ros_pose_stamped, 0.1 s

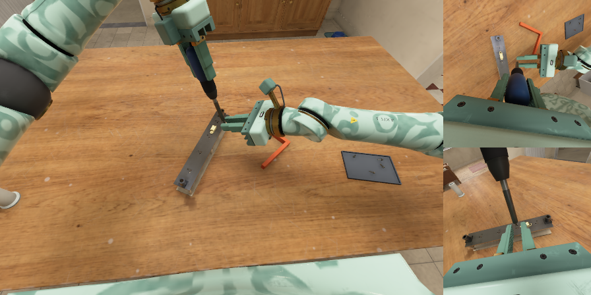R 494 -51 129, 43 76 -49, 87 -50 0, 17. L 525 4 268, -17 -30 -94, -71 -63 33, 37. Base. Camera 172 -6 514, 54 -5 -84, -8 -100 0
right_pose: {position: {x: 0.4942, y: -0.0507, z: 0.1286}, orientation: {x: -0.746, y: -0.432, z: -0.439, w: 0.255}}
right_gripper: {position: 0.0166}
left_pose: {position: {x: 0.5255, y: 0.0040, z: 0.2679}, orientation: {x: 0.901, y: -0.396, z: -0.018, w: 0.174}}
left_gripper: {position: 0.0367}
base: {forward: 0.0000, left: 0.0000, turn_left: 0.000}

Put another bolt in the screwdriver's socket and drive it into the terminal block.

right_pose: {position: {x: 0.4943, y: -0.0510, z: 0.1277}, orientation: {x: -0.746, y: -0.432, z: -0.439, w: 0.255}}
left_pose: {position: {x: 0.5252, y: 0.0040, z: 0.2692}, orientation: {x: 0.901, y: -0.396, z: -0.018, w: 0.174}}
left_gripper: {position: 0.0267}
base: {forward: 0.0002, left: -0.0002, turn_left: 0.000}
